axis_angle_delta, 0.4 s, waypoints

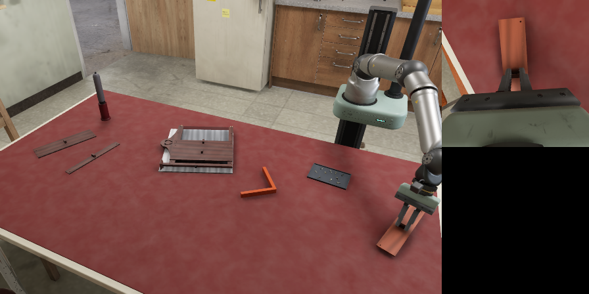R 776 227 791, 38 -14 -91, -34 -94 0, 17. Base. Camera 1682 5 1616, -74 -34 -58, -42 91 0

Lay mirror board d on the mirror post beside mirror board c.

position: -0.4 -1.7 3.0; rotation: 0.00 -0.01 1.00 5.1; gripper: 0.0
base: 0.0 0.0 0.0
